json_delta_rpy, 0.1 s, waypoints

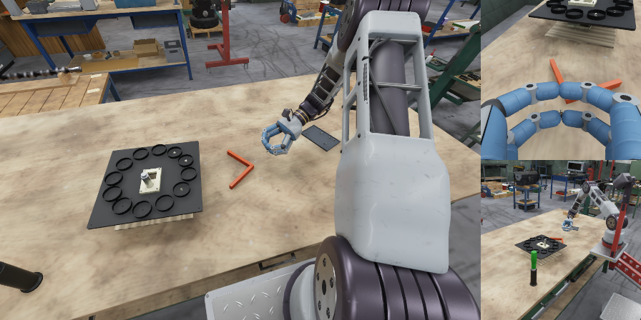R 768 -64 93, -25 84 -49, 96 28 -1, 0, tips 19 -8 130, 18 5 130, -18 8 131, -18 -8 131. Base. Head -16 48. Camera 289 168 614, 64 -18 -74, -27 -96 0

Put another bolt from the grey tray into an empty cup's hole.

{"arm": {"position": {"x": 22.9, "y": 98.3, "z": 33.3}, "rotation": {"roll": -15.0, "pitch": -4.2, "yaw": 15.4}, "thumb": {"thumb_x": 0.0, "thumb_y": 1.3, "thumb_z": -0.5}, "index": {"index_x": 0.0, "index_y": -2.8, "index_z": -1.9}, "middle": {"middle_x": 0.0, "middle_y": -3.9, "middle_z": -2.0}, "ring": {"ring_x": 0.0, "ring_y": 3.0, "ring_z": -2.0}}, "base": {"forward": 0.0, "left": -0.7, "turn_left": 0.0}, "head": {"pan": 0.5, "tilt": 0.0}}
